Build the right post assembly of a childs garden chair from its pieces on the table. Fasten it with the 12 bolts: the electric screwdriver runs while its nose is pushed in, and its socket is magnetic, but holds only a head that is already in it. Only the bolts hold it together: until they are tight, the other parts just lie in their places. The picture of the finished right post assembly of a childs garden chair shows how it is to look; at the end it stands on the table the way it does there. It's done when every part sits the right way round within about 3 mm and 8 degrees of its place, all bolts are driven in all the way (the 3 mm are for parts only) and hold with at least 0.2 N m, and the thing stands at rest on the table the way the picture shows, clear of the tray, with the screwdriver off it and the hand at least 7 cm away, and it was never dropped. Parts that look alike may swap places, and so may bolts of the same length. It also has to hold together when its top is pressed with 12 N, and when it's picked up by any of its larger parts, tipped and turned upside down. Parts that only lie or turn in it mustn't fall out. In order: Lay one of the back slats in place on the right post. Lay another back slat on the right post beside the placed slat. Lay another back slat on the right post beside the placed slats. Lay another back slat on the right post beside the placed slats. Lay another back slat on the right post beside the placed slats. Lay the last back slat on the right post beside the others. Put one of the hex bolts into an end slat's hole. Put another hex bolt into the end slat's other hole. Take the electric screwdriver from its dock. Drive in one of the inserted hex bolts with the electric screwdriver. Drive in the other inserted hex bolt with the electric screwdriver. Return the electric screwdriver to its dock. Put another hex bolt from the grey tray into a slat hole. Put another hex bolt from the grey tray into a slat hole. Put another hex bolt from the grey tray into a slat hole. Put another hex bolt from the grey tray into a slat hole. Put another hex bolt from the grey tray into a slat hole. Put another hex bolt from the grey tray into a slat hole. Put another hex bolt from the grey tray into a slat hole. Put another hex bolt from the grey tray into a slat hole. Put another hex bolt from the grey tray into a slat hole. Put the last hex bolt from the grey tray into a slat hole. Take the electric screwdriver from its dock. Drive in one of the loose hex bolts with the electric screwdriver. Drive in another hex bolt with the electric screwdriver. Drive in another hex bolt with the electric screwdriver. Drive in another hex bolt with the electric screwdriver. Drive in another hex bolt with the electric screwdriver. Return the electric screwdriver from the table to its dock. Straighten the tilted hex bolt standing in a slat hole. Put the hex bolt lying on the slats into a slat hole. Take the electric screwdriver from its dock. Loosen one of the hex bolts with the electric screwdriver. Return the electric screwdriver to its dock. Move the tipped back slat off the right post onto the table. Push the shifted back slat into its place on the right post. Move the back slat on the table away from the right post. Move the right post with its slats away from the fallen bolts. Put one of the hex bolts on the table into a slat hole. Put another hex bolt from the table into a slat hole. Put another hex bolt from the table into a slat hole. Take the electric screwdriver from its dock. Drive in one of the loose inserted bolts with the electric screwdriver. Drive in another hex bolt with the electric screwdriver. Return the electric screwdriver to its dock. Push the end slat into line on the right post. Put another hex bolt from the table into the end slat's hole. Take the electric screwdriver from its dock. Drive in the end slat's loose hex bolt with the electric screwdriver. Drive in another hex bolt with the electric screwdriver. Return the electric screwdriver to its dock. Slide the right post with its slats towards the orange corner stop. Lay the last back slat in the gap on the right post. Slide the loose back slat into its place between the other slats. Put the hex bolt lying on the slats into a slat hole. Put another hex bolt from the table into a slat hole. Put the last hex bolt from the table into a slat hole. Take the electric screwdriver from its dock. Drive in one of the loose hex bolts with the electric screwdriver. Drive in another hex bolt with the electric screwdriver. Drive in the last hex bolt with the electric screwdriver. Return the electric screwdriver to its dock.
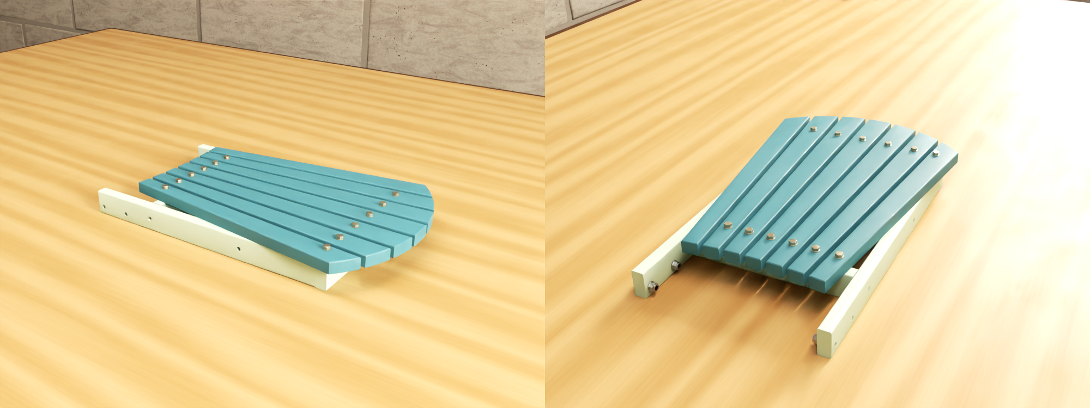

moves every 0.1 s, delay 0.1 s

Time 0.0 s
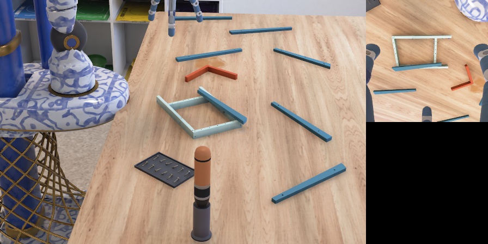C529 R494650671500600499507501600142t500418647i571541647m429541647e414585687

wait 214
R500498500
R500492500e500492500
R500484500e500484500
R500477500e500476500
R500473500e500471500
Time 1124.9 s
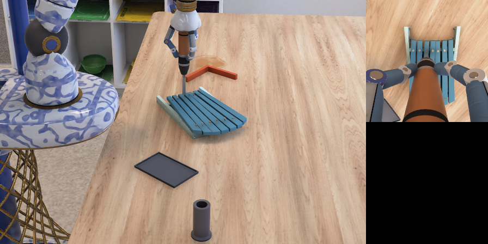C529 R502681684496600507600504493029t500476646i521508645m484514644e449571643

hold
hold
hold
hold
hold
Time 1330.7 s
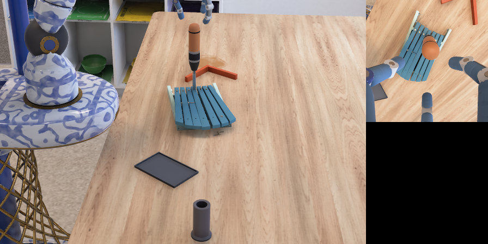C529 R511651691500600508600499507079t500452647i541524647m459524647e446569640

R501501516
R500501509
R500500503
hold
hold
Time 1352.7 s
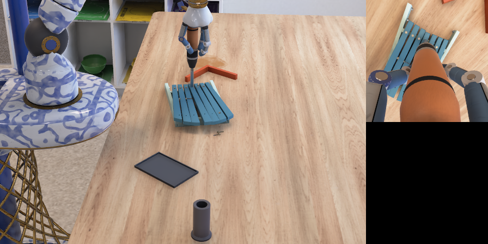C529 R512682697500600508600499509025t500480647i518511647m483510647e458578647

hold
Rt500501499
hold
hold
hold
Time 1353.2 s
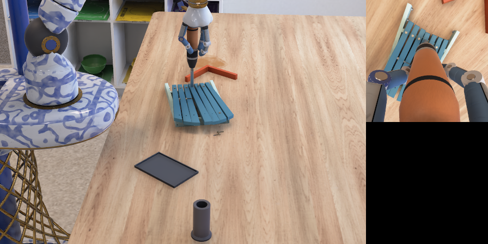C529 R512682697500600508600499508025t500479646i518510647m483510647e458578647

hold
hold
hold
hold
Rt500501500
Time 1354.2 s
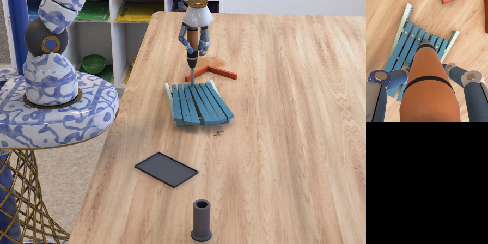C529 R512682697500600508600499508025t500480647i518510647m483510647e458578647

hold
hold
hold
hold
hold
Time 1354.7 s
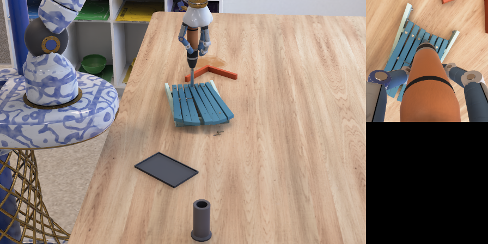C529 R512682697500600508600499508025t500480647i518511647m483510647e458578647

hold
Ri500499499
hold
hold
hold
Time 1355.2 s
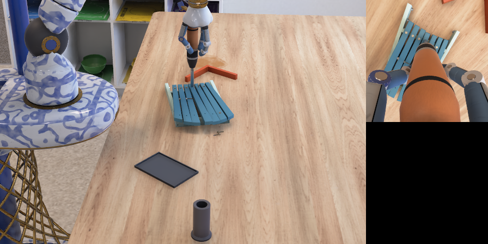C529 R512682697500600508600499508025t500480647i518510646m483510647e458578647

Ri500499500
hold
hold
hold
hold
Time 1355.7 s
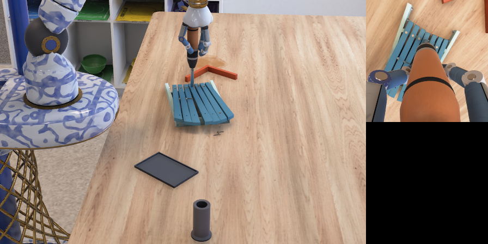C529 R512682697500600508600499508025t500480647i518510646m483510647e458578647

hold
Ri500499501
hold
hold
hold
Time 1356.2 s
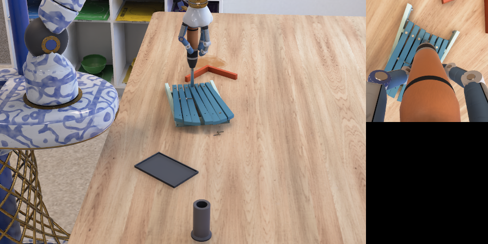C529 R512682697500600508600499508025t500480647i518510647m483510647e458578647

hold
hold
hold
Ri501498499
hold
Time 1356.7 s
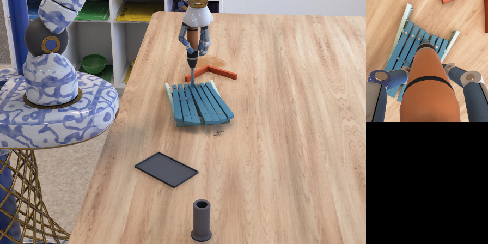C529 R512682697500600508600499508025t500480647i518510647m483510647e458578647

Rt500500499
hold
hold
Rt500501500i500499500
hold
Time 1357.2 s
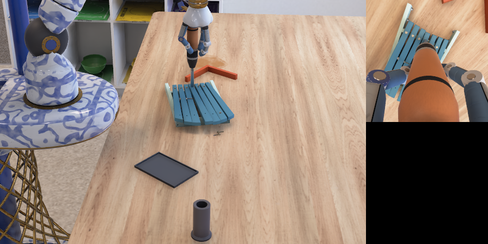C529 R512682697500600508600499508025t500479646i518510646m483510647e458578647

hold
hold
hold
Rt500502500
Ri500499500
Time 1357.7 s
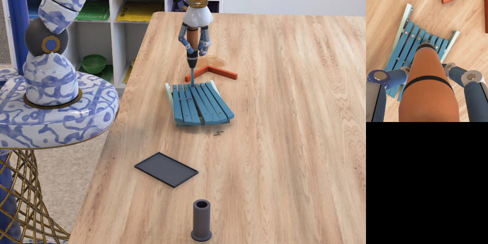C529 R512682697500600508600499508025t500479646i518510647m483510647e458578647

hold
Ri500499500
hold
hold
hold
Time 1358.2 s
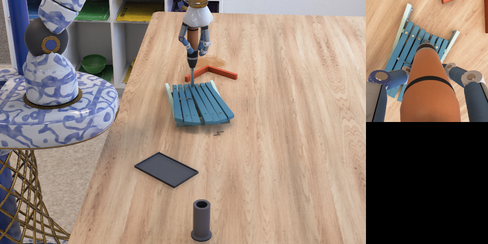C529 R512682697500600508600499508025t500480647i518510647m483510647e458578647

hold
hold
hold
hold
hold
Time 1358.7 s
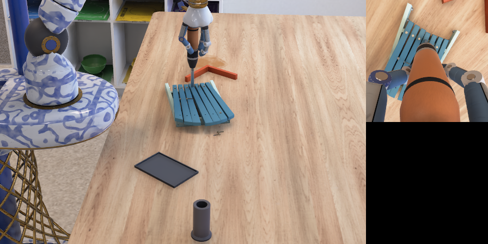C529 R512682697500600508600499508024t500480647i518511647m483510647e458578647

Rt500500499
Rt500495499i505501499m495503500
Rt500488499i511505499m490505500
Rt500486500i514506499m490505500
Rt500489500i512505500
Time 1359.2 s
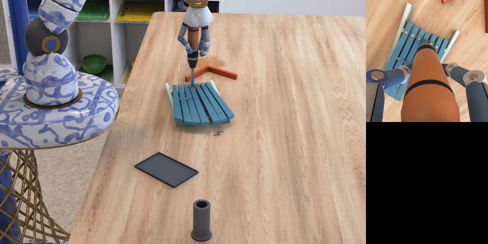C529 R512682697500600508600499508034t500474646i521513646m479512647e458578647

Rt500496500i504502500m497502500
Rt500502501i499500501
Ri497499501
hold
hold
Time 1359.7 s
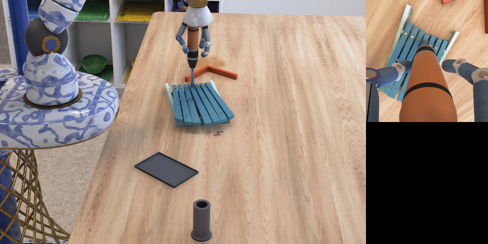C529 R512682698500600508600499508050t500467647i530516646m472516647e458578647

Ri499500500
R499500501t500495500i504503500m495503500
R498500503t500493500i506504500m493504500
R496500506t500496500i503502500m496502500
R495501508t500495500i505503500m495503500
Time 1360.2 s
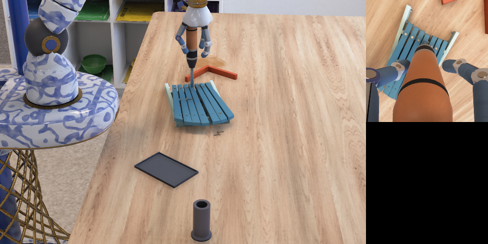C529 R511682698500600508600499508059t500462647i532519647m468519647e458578648

R494501509t500498500i502501500m498501500
R494502508
R496502506t500502500i499499500m501499500
R498501503t500508498i491495498m509495498
Rt500517495i480489493m520489493
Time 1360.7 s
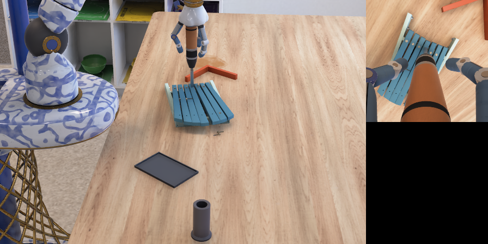C529 R509683702500600508600499508062t500461647i534519647m466520647e457578650

R500500500t500518494i478488492m522487492
Rt500520493i477487489m523487489
Rt500518493i480488490m518490491
Rt500517494i482488491m514492494
Rt500514495i485489492m511494495
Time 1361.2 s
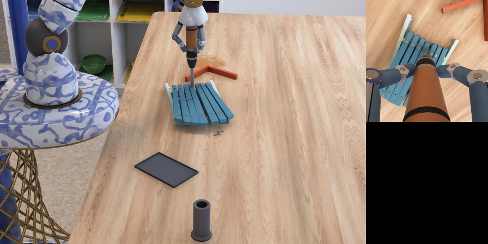C529 R509683702500600508600499508029t500474644i519513643m484509641e457579650

Rt500511496i488490494m509495496
Rt500509497i491491496m506497498
Rt500515494i484487491m513493493
Rt500517492i482486489m515492491
Ri482486489m516491491
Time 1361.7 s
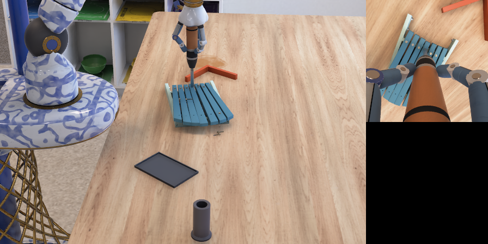C529 R509683702500600508600499508029t500474644i519512643m483509642e457578650

hold
Rt500517493
Ri483485489
Rm516492491
hold
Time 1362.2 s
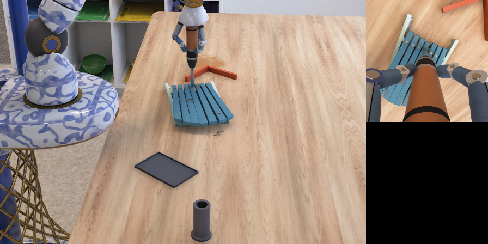C529 R509683702500600508600499508029t500474644i519512643m484509642e457578649

hold
hold
hold
Ri483485489
hold
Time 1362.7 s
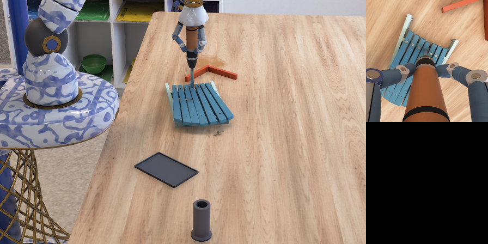C529 R509683702500600508600499508029t500474644i519512643m484509642e457578649

hold
hold
Ri483485489
hold
hold
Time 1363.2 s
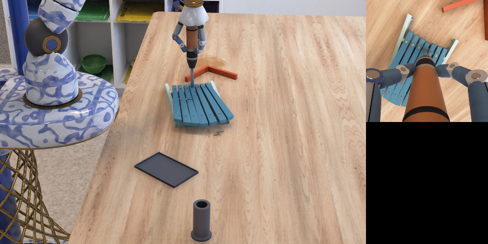C529 R509683702500600508600499508029t500474644i519511643m484509642e457578649

hold
hold
hold
Ri483485489
Rm515491491
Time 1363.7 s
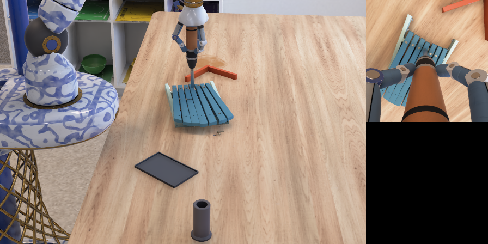C529 R509683702500600508600499508029t500473645i519511643m484509642e457578649

hold
hold
Rt500518492
hold
hold
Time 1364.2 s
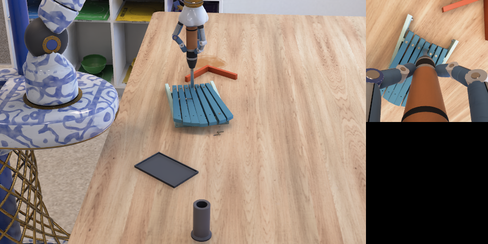C529 R509683702500600508600499508029t500473645i519510643m483509642e457578649

hold
hold
hold
hold
hold
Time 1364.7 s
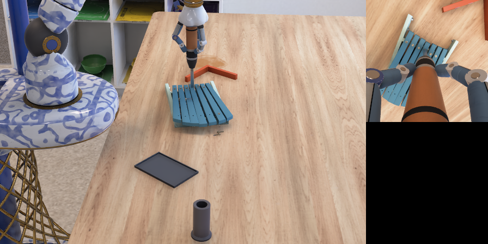C529 R509683702500600508600499508029t500473645i519510643m483509642e457578649

hold
Rm516491491
hold
hold
hold
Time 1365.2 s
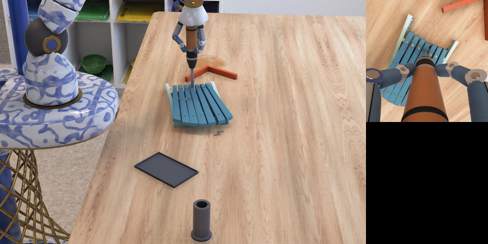C529 R509683702500600508600499508029t500473645i519510643m483509642e457578649

hold
Ri483487489
hold
hold
hold
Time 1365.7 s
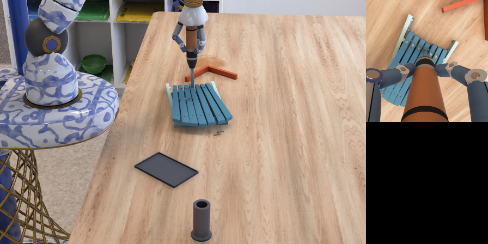C529 R509683702500600508600499508029t500473645i519510643m483509642e457578649

hold
hold
Ri483488490
hold
hold
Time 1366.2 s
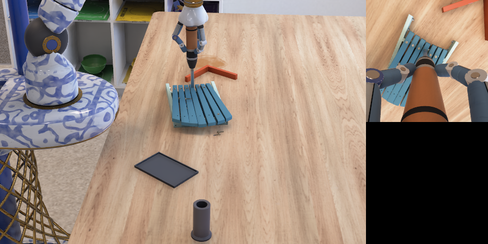C529 R509683702500600508600499508029t500473645i519510643m483509642e457578649

hold
Rm517490490
hold
hold
hold
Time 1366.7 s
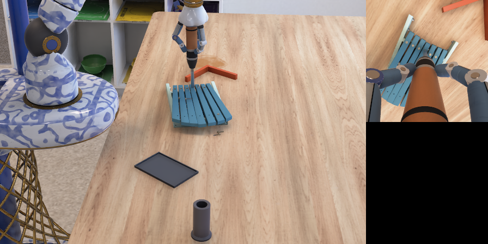C529 R509683702500600508600499508029t500473645i519510643m482509642e457578649

hold
hold
hold
hold
hold
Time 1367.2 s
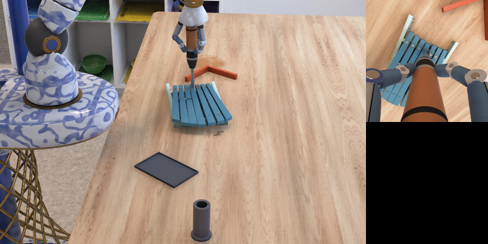C529 R509683702500600508600499508029t500473645i519510643m482509642e457578649

hold
hold
hold
hold
Rm518491489
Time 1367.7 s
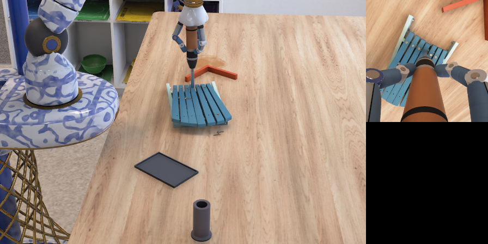C529 R509683702500600508600499508029t500473645i519510643m482509642e457578649

hold
hold
Rm519491489
hold
hold
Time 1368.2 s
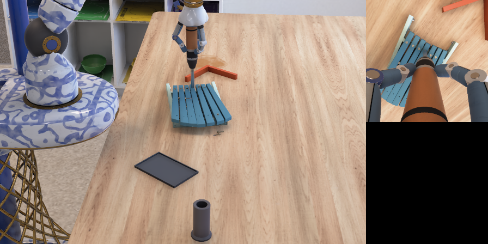C529 R509683701500600508600499508029t500474644i519510643m482509642e457578649

hold
hold
Ri484489491
hold
hold
